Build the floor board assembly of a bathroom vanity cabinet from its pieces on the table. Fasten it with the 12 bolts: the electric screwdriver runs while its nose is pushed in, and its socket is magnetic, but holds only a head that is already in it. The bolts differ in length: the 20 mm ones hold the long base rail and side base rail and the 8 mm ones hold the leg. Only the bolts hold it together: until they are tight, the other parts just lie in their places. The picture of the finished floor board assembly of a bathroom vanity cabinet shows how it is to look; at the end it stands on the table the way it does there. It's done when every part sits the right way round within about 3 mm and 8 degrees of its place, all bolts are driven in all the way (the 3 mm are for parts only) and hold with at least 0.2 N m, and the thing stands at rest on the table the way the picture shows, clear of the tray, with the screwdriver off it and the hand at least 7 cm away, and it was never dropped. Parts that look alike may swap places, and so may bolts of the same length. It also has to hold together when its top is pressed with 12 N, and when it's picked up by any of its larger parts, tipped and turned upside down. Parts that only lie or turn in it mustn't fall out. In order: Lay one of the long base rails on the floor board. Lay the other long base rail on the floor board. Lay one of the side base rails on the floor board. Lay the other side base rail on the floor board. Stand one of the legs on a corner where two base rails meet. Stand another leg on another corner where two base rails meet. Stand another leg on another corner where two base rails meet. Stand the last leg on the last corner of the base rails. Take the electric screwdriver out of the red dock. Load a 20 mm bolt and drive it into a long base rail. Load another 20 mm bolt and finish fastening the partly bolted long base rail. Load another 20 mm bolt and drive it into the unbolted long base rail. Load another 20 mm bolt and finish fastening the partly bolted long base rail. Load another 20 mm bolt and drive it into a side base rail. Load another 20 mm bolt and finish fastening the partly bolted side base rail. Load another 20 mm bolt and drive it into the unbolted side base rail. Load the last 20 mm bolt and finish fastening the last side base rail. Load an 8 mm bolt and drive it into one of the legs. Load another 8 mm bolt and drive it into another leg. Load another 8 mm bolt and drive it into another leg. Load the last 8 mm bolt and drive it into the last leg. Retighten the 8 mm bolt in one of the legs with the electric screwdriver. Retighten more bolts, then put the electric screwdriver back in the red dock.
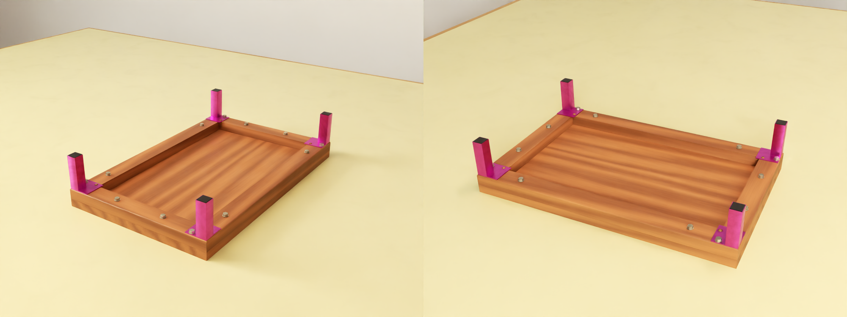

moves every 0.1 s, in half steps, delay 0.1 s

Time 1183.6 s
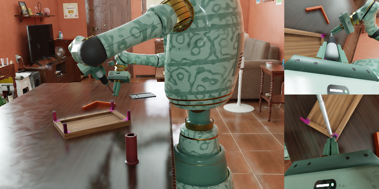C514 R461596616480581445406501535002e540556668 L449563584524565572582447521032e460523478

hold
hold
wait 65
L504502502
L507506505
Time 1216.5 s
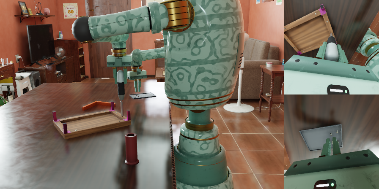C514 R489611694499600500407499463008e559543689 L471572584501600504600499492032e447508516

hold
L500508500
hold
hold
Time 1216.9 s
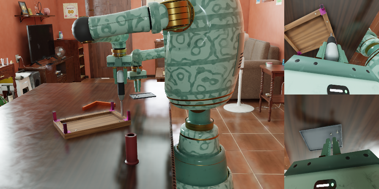C514 R489611694499600500407499463008e559543689 L471572584501600504600499492032e447508516

hold
hold
L500508500
hold
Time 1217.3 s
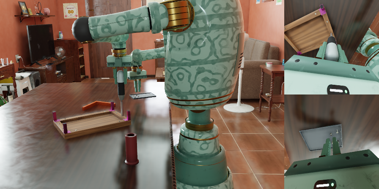C514 R489611694499600500407499463008e559543689 L471573584501600504600499492032e447508516

hold
L499508499
hold
hold
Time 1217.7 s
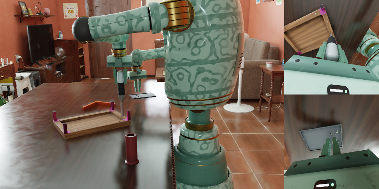C514 R489611694499600500407499463008e559543689 L471573584501600504600499492032e447508516

hold
L500508500
hold
hold
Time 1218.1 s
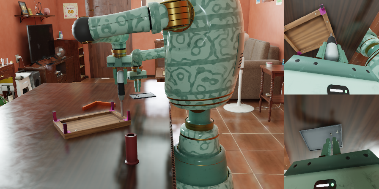C514 R489611694499600500407499463008e559543689 L471573584501600504600499492032e447508516

hold
L499508499
hold
L500508500
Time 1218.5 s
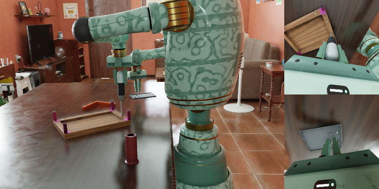C514 R489611694499600500407499463008e559543689 L471573584501600504600499492032e447509516

L500508500
hold
hold
hold
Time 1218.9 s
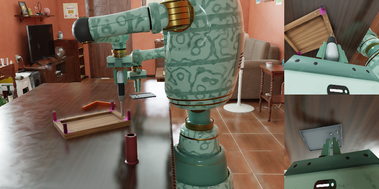C514 R489611694499600500407499463008e559543689 L471573584501600504600499492032e447509516

hold
L500508500
hold
hold
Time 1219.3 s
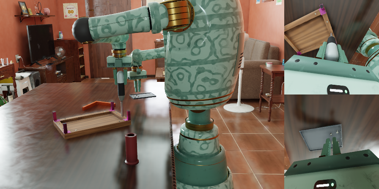C514 R489611694499600500407499463008e559543689 L471573584501600504600499492032e447509516

L499508499
hold
hold
hold
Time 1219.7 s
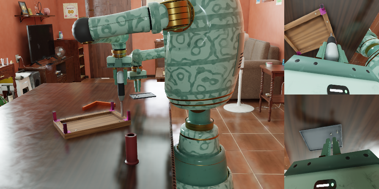C514 R489611694499600500407499463008e559543689 L471573584501600504600499493032e447509516

hold
hold
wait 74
R500502500
R500510500
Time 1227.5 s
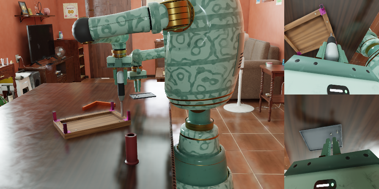C514 R489611694499600500407499463008e559543689 L471573584501600504600499492032e447509516

R500518500
R499526501
R499528501
R499524499
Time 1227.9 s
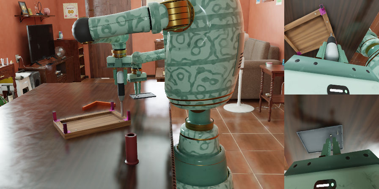C514 R488616694499600500407499463008e558544687 L471573584501600504600499492032e447509516

R499516499
R500510500
R500506500
hold
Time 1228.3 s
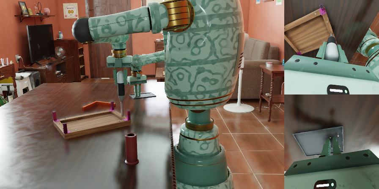C514 R488619694499600500407499463008e557546686 L471573584501600504600499492032e447509516

L500510500
hold
hold
L499508499
hold
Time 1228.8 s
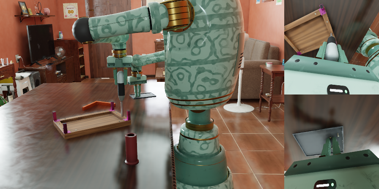C514 R488619694499600500407499463008e557546686 L471573584501600504600499492032e447509516

hold
hold
hold
hold
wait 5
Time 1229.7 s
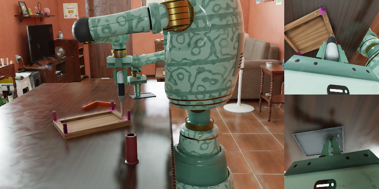C514 R488619694499600500407499463008e557546686 L471573584501600504600499492032e447509516

hold
hold
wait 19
R500502500500500500492
hold
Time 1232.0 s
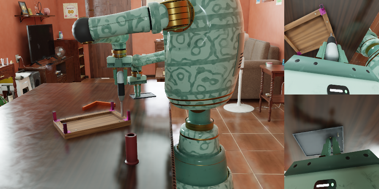C514 R488619694499600500407499463008e557546686 L471573584501600504600499492032e447509516

hold
hold
hold
hold
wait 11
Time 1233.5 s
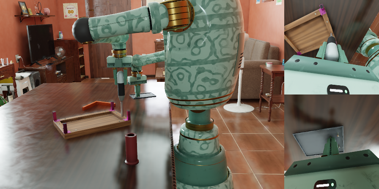C514 R488619694499600500407499463002e557546686 L471573584501600504600499492032e447509516

hold
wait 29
R500500500
R500490500
R499478496497502500500
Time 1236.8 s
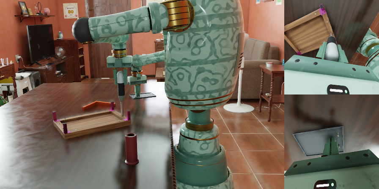C514 R488619694499600500407499463002e557546686 L471573584501600504600499492032e447509516

R494466487497504500500
R484462474494506500500
R471468448489510499500
R462478426485516498500
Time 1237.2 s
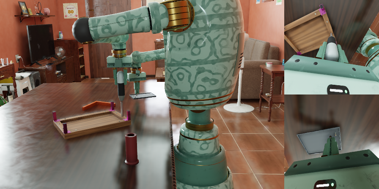C514 R487613691499600498406498465002e557544687 L471573584501600504600499492032e447509516

R454484417483518499500
R451486414483518499500
R454486412482520501500
R457488412482520501500
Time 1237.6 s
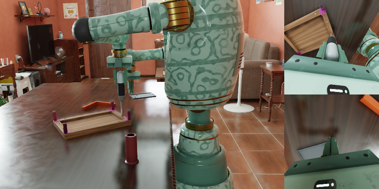C514 R477609673499599486403496478002e549546684 L471573584501600504600499492032e447509516

R454488412482518501500
R452488411483518499500
R449486411483518499500e458516460
R450486410482520501500
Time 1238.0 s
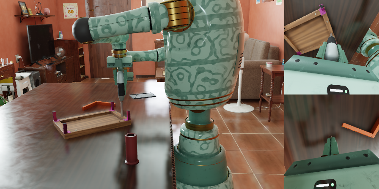C514 R467606654496596474400494493002e540549677 L471573584501600504600499492032e447509516

R453488410482520501500
R453488410484518501500
R453486413484518501500
R453484416482520501500
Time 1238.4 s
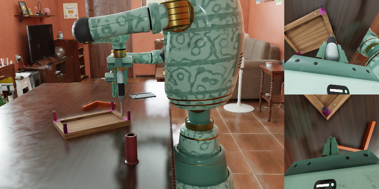C514 R457603634492592462400495508002e531551668 L471573584501600504600499492032e447509516

R451484417482520501500
R451486417483518502500
R451488417484518501500
R454490420484518501500
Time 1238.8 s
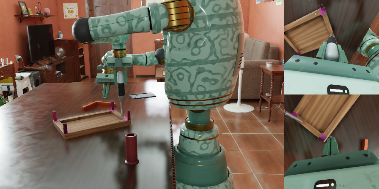C514 R446600616486587452403497523002e523552658 L471573584501600504600499492032e447509516

R463504436487516501500 L500502500
R474520454490512501500 L500496500
R487536477
R498546491499502501500
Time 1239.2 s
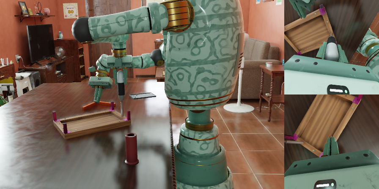C514 R438601601481582445406501534002e518552648 L471573584501600504600499492032e447508516

R501546499
R501538501
R501526501 L499510499
R500516500 L499514499
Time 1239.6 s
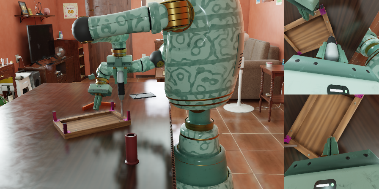C514 R437610600480581445406501535002e518554644 L471572584501600504600499492032e447508516

R500508500 L500512500
R500504500
hold
L499510499
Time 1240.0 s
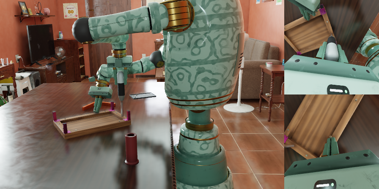C514 R437613600480581445406501535002e518554643 L471573584501600504600499492032e447509516

hold
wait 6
R500504500
L500490500
L500450500
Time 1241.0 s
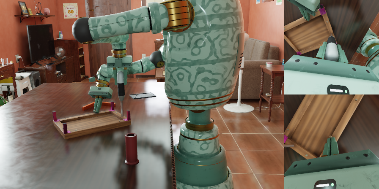C514 R437613600480581445406500535002e518554643 L471573584501600504600499492032e447509516

R501504501 L494424500501496499500
L485426495504490496500
R501502501 L471446489509480489500
R501502499 L456472481514470482500
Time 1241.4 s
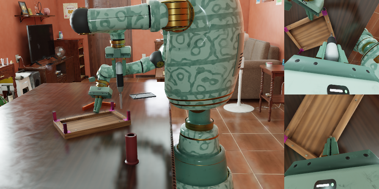C514 R437613600480581445406500535002e518554643 L469561584502600506600498495032e446500514

R501500499 L442488478516462479500
R501496499 L435498473518458478500
R501490499 L432498473519458480500
R501484499 L430498474519456480500
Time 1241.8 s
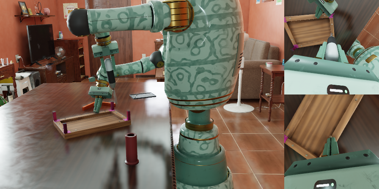C514 R437613600480581445406501535002e518554643 L458558579514597520596482521032e448502498

R500478500 L433498474518456478500
R500474500 L432498476518456478500
R503472500 L429496476518456478500
R503472500 L430496474518458478500
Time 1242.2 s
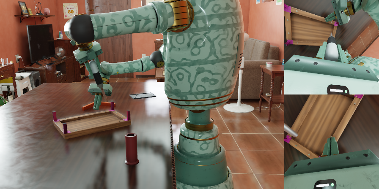C514 R437608600480581445406501535002e518554645 L443558574520590539580462546032e452507485

R500474500 L434498479518460481500
R500478500 L444506486516464482500
R501484501 L462512497512474486500
R503488500 L481520509506484492500
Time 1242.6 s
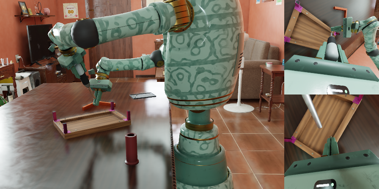C514 R437603600480581445406501535002e518553647 L428558569519580557556444561032e455510479

R501492499 L496520517
L505516514501498499500
L505508509
hold
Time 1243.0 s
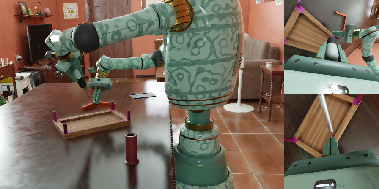C514 R437601600480581445406501535002e518553648 L426563572518578560549440563032e455513481

hold
L503498500
hold
hold
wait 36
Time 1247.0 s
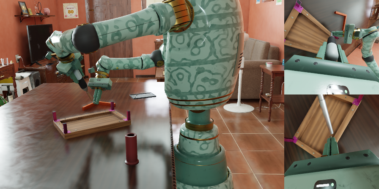C514 R437601600480581445406501535002e518553647 L426563572518578560549440563032e455513481

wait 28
L506500500
L510504502
L511506503
L508506506
L505504506
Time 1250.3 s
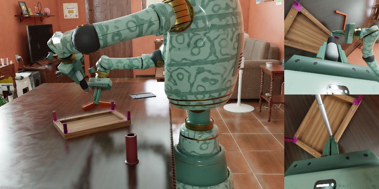C514 R437601600480581445406501535002e518553647 L428565573518578560549440563032e455514481

L504502504
R501496499 L501502504503510506500
L500500503506522516500
L499500501509528522500
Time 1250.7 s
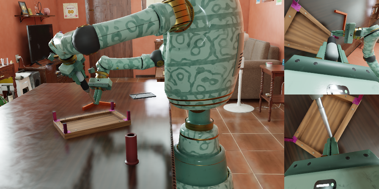C514 R438602600480582446406501535002e518553648 L428566574519578560552440561032e455515482

L500502497509528522500
L503502497509528522500
L506500497509530524500
L507498502507530523500
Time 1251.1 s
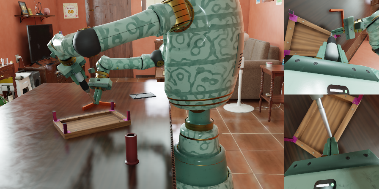C514 R438602600481582446406501535002e518553648 L428566573520577561572446544032e456517481

L504496504509530522500
L500498506509530522500
L497500503509530522500
L497502500509530522500
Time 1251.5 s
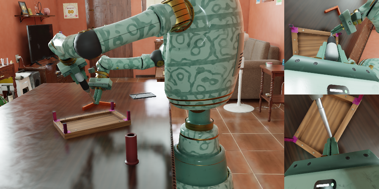C514 R438601600481582446406501535002e518553648 L428566574520577561588459523032e456518481

L501502499509528522500
L503500500509528522500
L504500502509528522500
L504500502507530523500
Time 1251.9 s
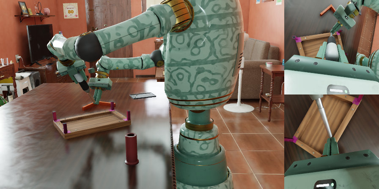C514 R438601600481582446406501535002e518553648 L427566573522576561596472500032e457520482

L501500501509530522500
L501498501509530522500
L501498501509530522500
L501498501509528522500
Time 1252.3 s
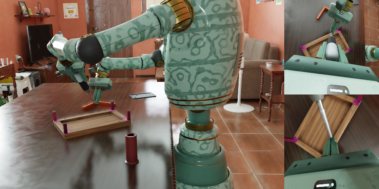C514 R438601600480581445406501535001e518553648 L427566573523576561597489477032e457522482

L501498501509530522500
L501498501509530522500
L501498501508528520500
L503498500505520514500
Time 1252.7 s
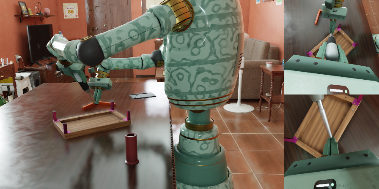C514 R438601600480581445406501535002e518553648 L427566574524576560589507455032e457524483

hold
hold
R500498500
hold
